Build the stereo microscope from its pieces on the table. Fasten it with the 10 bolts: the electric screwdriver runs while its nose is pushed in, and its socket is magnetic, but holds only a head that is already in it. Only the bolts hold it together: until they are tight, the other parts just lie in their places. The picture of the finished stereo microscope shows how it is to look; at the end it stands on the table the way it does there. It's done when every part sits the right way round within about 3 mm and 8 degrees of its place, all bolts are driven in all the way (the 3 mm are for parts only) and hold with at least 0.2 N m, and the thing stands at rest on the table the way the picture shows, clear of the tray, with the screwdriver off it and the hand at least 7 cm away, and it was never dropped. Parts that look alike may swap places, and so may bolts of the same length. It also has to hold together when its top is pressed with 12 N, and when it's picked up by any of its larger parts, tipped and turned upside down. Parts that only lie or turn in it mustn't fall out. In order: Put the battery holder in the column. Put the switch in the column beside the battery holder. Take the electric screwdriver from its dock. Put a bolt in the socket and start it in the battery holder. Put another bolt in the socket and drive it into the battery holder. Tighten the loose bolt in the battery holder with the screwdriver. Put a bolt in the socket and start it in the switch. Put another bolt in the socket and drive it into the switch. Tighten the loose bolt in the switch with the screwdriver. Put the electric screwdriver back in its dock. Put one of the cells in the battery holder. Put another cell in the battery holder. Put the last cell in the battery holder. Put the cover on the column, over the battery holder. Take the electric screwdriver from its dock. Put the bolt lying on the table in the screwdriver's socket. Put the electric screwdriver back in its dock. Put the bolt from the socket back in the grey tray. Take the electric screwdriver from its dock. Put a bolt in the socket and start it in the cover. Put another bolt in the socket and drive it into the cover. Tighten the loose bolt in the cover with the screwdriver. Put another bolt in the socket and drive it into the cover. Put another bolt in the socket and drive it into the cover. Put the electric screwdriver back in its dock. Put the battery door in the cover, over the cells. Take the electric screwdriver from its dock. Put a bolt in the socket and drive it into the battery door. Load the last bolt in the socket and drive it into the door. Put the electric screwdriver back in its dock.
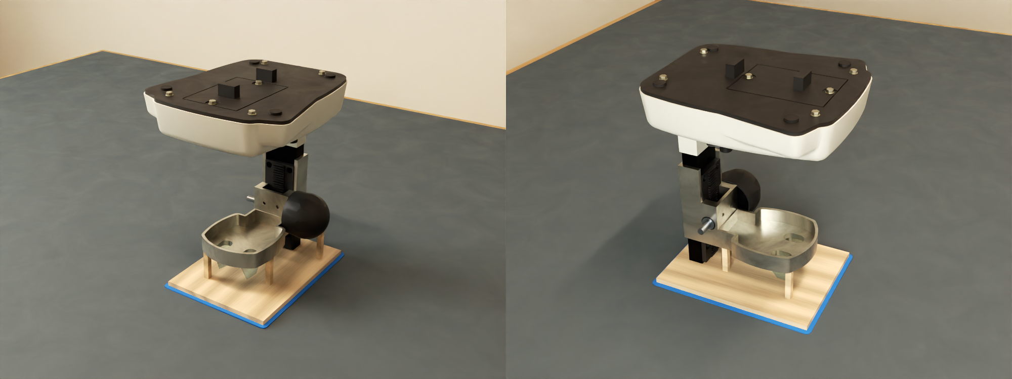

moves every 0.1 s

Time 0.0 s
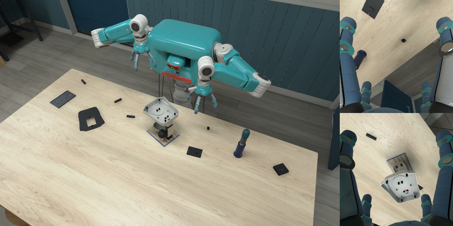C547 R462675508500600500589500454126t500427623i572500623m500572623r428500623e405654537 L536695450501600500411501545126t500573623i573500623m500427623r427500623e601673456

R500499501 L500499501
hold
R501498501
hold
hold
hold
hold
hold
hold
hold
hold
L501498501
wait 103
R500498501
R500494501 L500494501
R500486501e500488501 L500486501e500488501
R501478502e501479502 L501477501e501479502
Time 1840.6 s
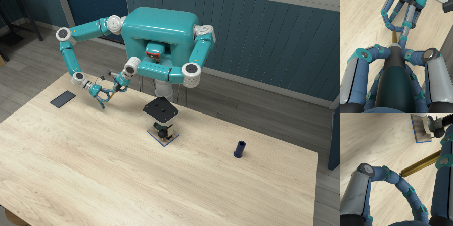C547 R404738501578557476482483403000t500496611i583500619m500506611r417500619e339673574 L423708495447582520436446555022t500517622i520500622m500481622r484500623e522668469

L501498502t501477486i468502478m505532477r529502480
Lt501477486i468502478m504532477r529502480
Lt501477486i468501478m504532477r529502480
Lt501477486i467501478m504532477r529502480
Lt501477486i467501478m504532477r529502480
Lt501477486i468501478m504532477r529502480
Lt501477486i468501478m504532477r529502480
Lt501477486i468501478m504532477r529502480
Lt501477486i467501478m504532477r529502480
Lt501477486i467501478m504532477r529502480
L500497501502497499500t501477486i468501478m504532477r529502480
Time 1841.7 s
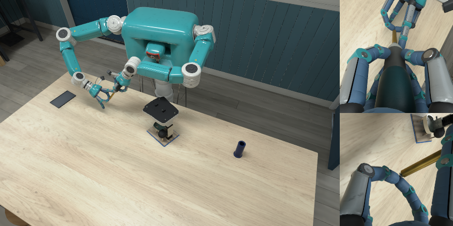C547 R404738501578557476482483403000t500496611i583500619m500506611r417500619e339673574 L423708496447582519436446555022t500517622i520500622m500481622r484500623e522668469

L500497502506490498500t501477486i468501478m504532477r529502480
L500496503509485497500t501477486i467501478m504532477r529502480
L500496503511483497500t501477486i467501477m504532477r529501480
L500497503509486498500t501477486i467501478m504532477r529501480
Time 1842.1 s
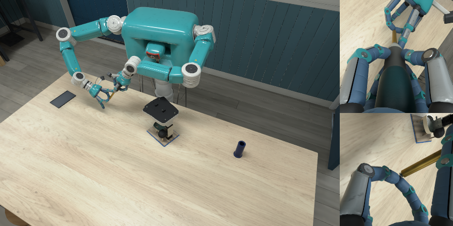C547 R404738501578557476482483403000t500496611i583500619m500506611r417500619e339673574 L423707496446582519425443535022t500517622i520500622m500481622r484500623e522668469

L501498502505493499500t501477486i468501478m504532477r529501480
Lt501477486i468501478m504532477r529501480
Lt501477486i468501478m504532477r529501480
Lt501477486i468501478m504532477r529501480
Lt501477486i468501478m504532477r529501480
Lt501477486i468501478m504532477r529501480
Lt501477486i468501478m504532477r529501480
Lt501477486i468501478m504532477r529501480
Lt501477486i468501478m504532477r529501480
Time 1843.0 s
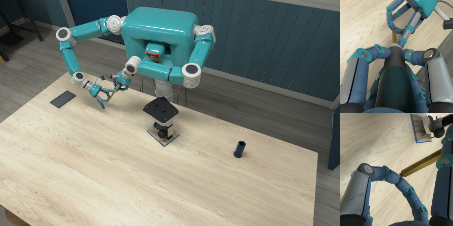C547 R404738501578557476482483403000t500496611i583500619m500506611r417500619e339673574 L423707496446582519423443528022t500517622i520500622m500481622r484500623e523668469

L500497501501499500500t501477486i468501478m504532477r529501480e499496500
L500497501505493498500t501477486i468501478m504532477r529501480
L500498501509486497500t501477486i468501478m504532477r529501480
L500498502511483497500t501477486i467501478m504532477r529501480
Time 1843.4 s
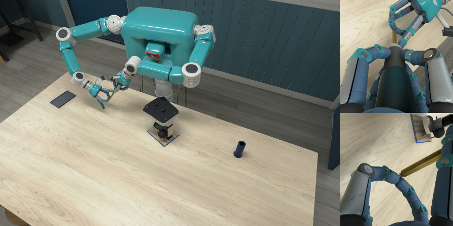C547 R404738501578557476482483403000t500496611i583500619m500506611r417500619e339673574 L423708496446582518418443511022t500517622i520500622m500481622r484500623e523668469

L500498502510484498500t501477486i467501478m504532477r529501480
L500498501506491498500t501477486i468501478m504532477r529501480
L500498501503497499500t501477486i468501478m504533477r529501480
Lt501477486i468501478m504532477r529501480
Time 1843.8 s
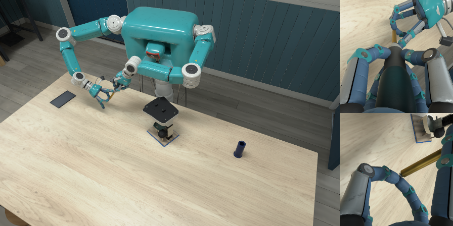C547 R404738501578557476482483403000t500496611i583500619m500506611r417500619e339673574 L423708496445582518417445496022t500517622i520500622m500481622r484500623e523669469

L501498501t501477486i468501478m504532477r529501480
Rt500513488 Lt501477486i468501478m504532477r529501480
Lt501477486i468501478m504532477r529501480
Lt501477486i468501478m504532477r529501480
Lt501477486i468501478m504532477r529501480
Lt501477486i468501478m504532477r529501480
Lt501477486i468501478m504532477r529501480
L500498501502496500500t501477486i468501478m504532477r529501480
L500498501507489498500t501477486i468501478m504533477r529501480
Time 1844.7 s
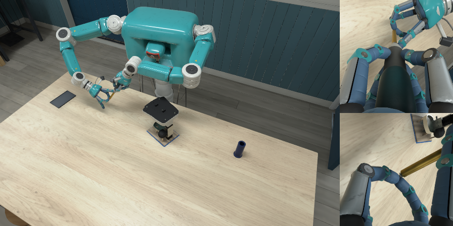C547 R404738501578557476482483403000t500496611i583500619m500506611r417500619e339673574 L423708496445582518417445496022t500517622i520500622m500481622r484500623e523669469

L500498501510485497500t501477486i467501478m504533477r529501480
L500498502511483497500t501477486i467501478m504533477r529501480
L500497502509487498500t501477486i467501478m504532477r529501480
L500497501505494499500t501477486i468501478m504533477r529501480
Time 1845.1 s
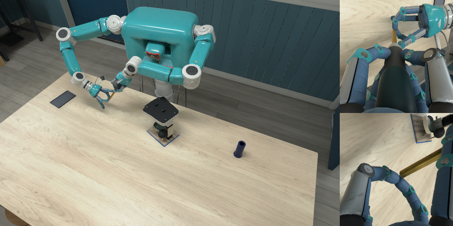C547 R404738501578557476482483403000t500496611i583500619m500506611r417500619e339673574 L423708496444581518419451468022t500517622i520500622m500481622r484500623e523670470

Lt501477486i468501479m504533477r529501480
R500498500 Lt501477486i468501479m504533477r529501480
Lt501477486i468501478m504533477r529501480
Lt501477486i468501478m504533477r529501480
Lt501477486i468501478m504533477r529501480
Lt501477486i468501478m504533477r529501480
Lt501477486i468501479m504533477r529501480
Lt501477486i468501479m504533477r529501480
Lt501477486i468501478m504533477r529501480
Lt501477486i468501478m504533477r529501480
Lt501477486i468501478m504533477r529501480
Lt501477486i468501479m504533477r529501480
Lt501478486i468501479m504533477r529501480
Lt501478486i468501478m504533477r529501480
Rm500478477 Lt501477486i468501478m504533477r529501480
Lt501477486i468501478m504533476r529501479
Lt501477486i468501478m504533476r529501479
Lt501478486i468501478m504533476r529501479
Lt501478486i468501479m504533477r529501480
Lt501478486i468501479m504533477r529501480
Lt501477486i468501479m504533477r529501480
Lt501477486i468501478m504533476r529501479
Lt501478486i468501478m504533476r529501479
Lt501478486i468501479m504533477r529501480
Lt501478486i468501479m504533477r529501480
Lt501478486i468501479m504533477r529501480
Lt501478486i468501478m504533476r529501479
Lt501478486i468501478m504533476r529501479
Lt501478486i468501478m504533476r529501479
Lt501478486i468501479m504533477r529501480
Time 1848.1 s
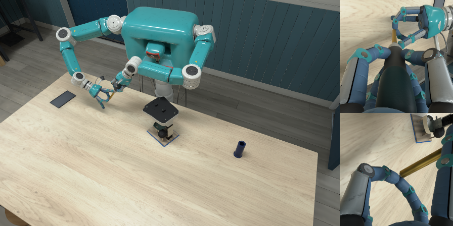C547 R404738501578557476482483403000t500496611i583500619m500506611r417500619e339673574 L423708496444581518419452467022t500517622i520500622m500482622r485500622e523671470

L500498501505493499500t501478487i468501479m504533477r529501480
L500498502513481497500t501478486i468501478m504533476r529501479
L500498502514479496500t501478486i468501478m504533476r529501479
L500498501507489498500t501478486i468501478m504533476r529501479
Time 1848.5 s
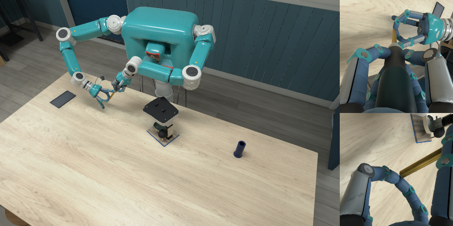C547 R404738501578557476482483403000t500496611i583500619m500506611r417500619e339673574 L423708496443581517427460444022t500517622i520500622m500482622r485500622e523672470

L500498501502497500500t501478486i468501479m504533476r529501480
Lt501478486i468501478m504533476r529501479
Lt501478487i468501479m504533477r529501480
Lt501478486i468501479m504533476r529501480
Lt501478486i468501479m504533476r529501480
Lt501478486i468501478m504533476r529501479
Lt501478486i468501478m504533476r529501479
Lt501478487i468501479m504533477r529501480
Lt501478486i468501479m504533476r529501480
Rt500508494i501500499m500486489r499500499 Lt501478486i468501479m504533476r529501480
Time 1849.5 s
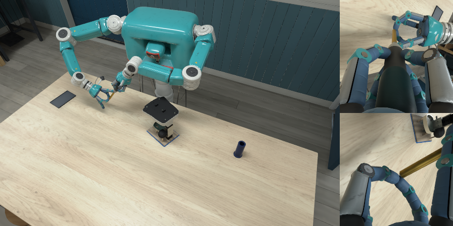C547 R404738501578557476482483403000t500496611i583500619m500506611r417500619e339673574 L423708496443581517428462442022t500517622i520500622m500482622r485500622e523672470

Rt500501499i501500500m500498499r499500500 Lt501478486i468501478m504533476r529501479
Rt500499500m500501500 Lt501478486i468501478m504533476r529501479
Rt500497500i501500499m500503500r499500499 Lt501478486i468501479m504533476r529501480
Rt500496500m500504500 Lt501478486i468501479m504533476r529501480
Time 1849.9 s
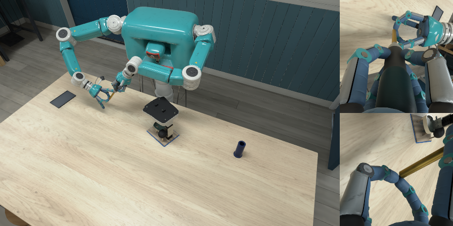C547 R404738501578557476482483403000t500494611i583500619m500507611r417500619e339673574 L423708496443581517428462442022t500517622i520500622m500482622r485500622e523672470

Rt500493500i503500498m500507500r497500498 Lt501478486i468501479m504533476r529501480
Rt500493500i508500494m500505500r492500494 Lt501478486i468501478m504533476r529501479
Ri510500493r490500493 Lt501478486i467501478m504533476r529501480
Rt500498500i509500493r491500493 Lt501478486i467501478m504533476r529501480
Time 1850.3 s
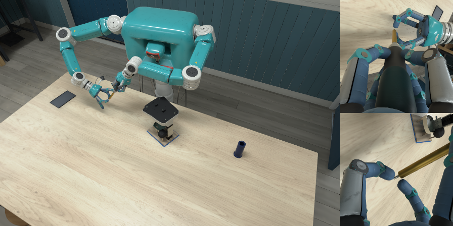C547 R404738501578557476482483403012t500487611i589500615m500512611r411500615e339673574 L423708496443580517428462442022t500517622i520500622m500482622r484500622e523672470

Ri507500494r493500495 Lt501478486i468501478m504533476r529501480
Rt500501500 Lt501478486i468501478m504533476r529501479
Rr497500497 Lt501478486i468501478m504533476r529501479
Lt501478486i468501478m504533476r529501480
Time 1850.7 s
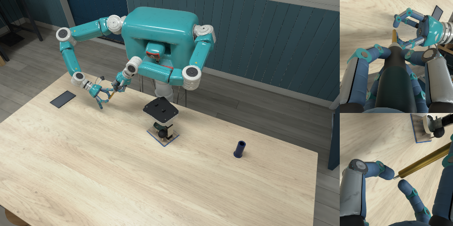C547 R404738501578557476482483403012t500487611i592500612m500513611r405500610e339673574 L423708496443580517428462442022t500517622i520500622m500482622r484500622e523672470

Ri506500495 Lt501478486i468501478m504533476r529501480
Lt501478486i468501478m504533476r529501480
Ri503500497 Lt501478486i468501478m504533476r529501480
Ri502500498 Lt501478486i468501478m504533476r529501480
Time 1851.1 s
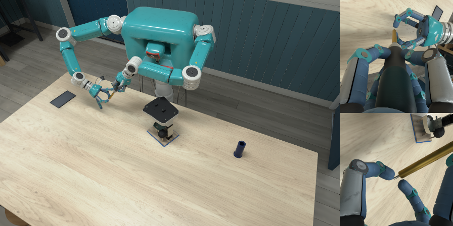C547 R404738501578557476482483403012t500487611i596500609m500513611r404500609e339673574 L423708496443580517428462442022t500517622i520500622m500482622r484500622e523672470

Lt501478486i468501478m504533476r529501480
Ri503500497 Lt501478486i468501478m504533476r529501479
Lt501478486i468501478m504533476r529501479
Lt501478486i468501478m504533476r529501479
Ri502500498 Lt501478486i468501478m504533476r529501479
Lt501478486i468501478m504533476r529501479
Lt501478486i468501478m504533476r529501479
Lt501478486i468501478m504533476r529501479
Lt501478486i468501478m504533476r529501479
Lt501478486i468501478m504533476r529501479
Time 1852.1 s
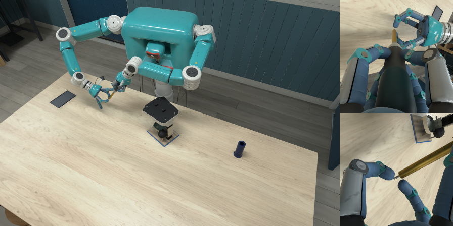C547 R404738501578557476482483403012t500487611i594500611m500513611r404500608e339673574 L423708496443580517428462442022t500517622i520500622m500482622r484500622e523672470

Lt501478486i468501478m504533476r529501479
Ri502500498 Lt501478486i468501478m504533476r529501479
Lt501478486i468501478m504533476r529501479
Lt501478486i468501478m504533476r529501479
Lt501478486i468501478m504533476r529501479
Ri502500498 Lt501478486i468501478m504533476r529501479
Lt501478486i468501478m504533476r529501479
Lt501478486i468501478m504533476r529501479
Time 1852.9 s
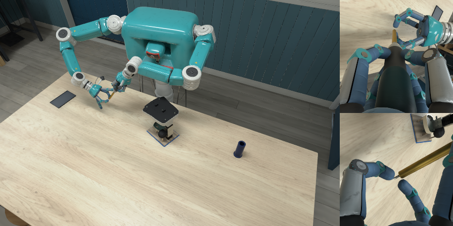C547 R404738501578557476482483403012t500487611i592500612m500513611r404500608e339673574 L423708496443580517428462442022t500517622i520500622m500482622r484500622e523672470

Ri502500498 Lt501478486i468501478m504533476r529501479
Lt501478486i468501478m504533476r529501479
Ri502500498 Lt501478486i468501478m504533476r529501479
Ri502500498 Lt501478486i468501478m504533476r529501479
Lt501478486i468501478m504533476r529501479
Lt501478486i468501478m504533476r529501479
Ri504500497 Lt501478486i468501478m504533476r529501479
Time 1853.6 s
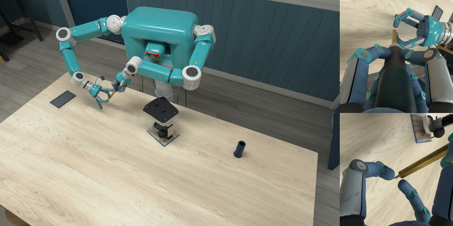C547 R404738501578557476482483403012t500487611i590500614m500513611r404500608e339673574 L423708496443580517428462442022t500517622i520500622m500482622r484500622e523672470

Lt501478486i468501478m504533476r529501479
Lt501478486i468501478m504533476r529501479
Ri503500497 Lt501478486i468501478m504533476r529501479
Ri503500497 Lt501478486i468501478m504533476r529501479
